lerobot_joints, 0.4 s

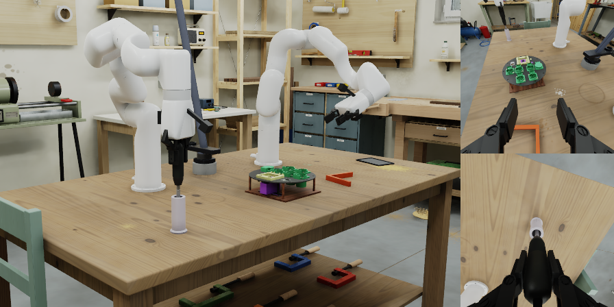R joints 88 -28 -103 106 -29 69 -21, 523 -562 220, 1 -1 -100, 26 -97 1, 31. L joints -35 9 13 119 45 98 -139, 443 284 242, -23 -87 -44, -97 26 0, 60. Camera 1681 -1496 498, -70 69 -18, 70 72 0
{"right_j1.pos": 88.2, "right_j2.pos": -27.9, "right_j3.pos": -103.4, "right_j4.pos": 105.8, "right_j5.pos": -29.0, "right_j6.pos": 69.2, "right_j7.pos": -21.0, "right_grip.pos": 35, "left_j1.pos": -34.8, "left_j2.pos": 8.8, "left_j3.pos": 13.5, "left_j4.pos": 119.1, "left_j5.pos": 45.4, "left_j6.pos": 97.6, "left_j7.pos": -138.9, "left_grip.pos": 67}

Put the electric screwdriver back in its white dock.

{"right_j1.pos": 89.6, "right_j2.pos": -29.8, "right_j3.pos": -106.1, "right_j4.pos": 109.4, "right_j5.pos": -32.1, "right_j6.pos": 64.4, "right_j7.pos": -19.0, "right_grip.pos": 0, "left_j1.pos": -34.8, "left_j2.pos": 8.8, "left_j3.pos": 13.5, "left_j4.pos": 119.1, "left_j5.pos": 45.4, "left_j6.pos": 97.6, "left_j7.pos": -138.9, "left_grip.pos": 67}
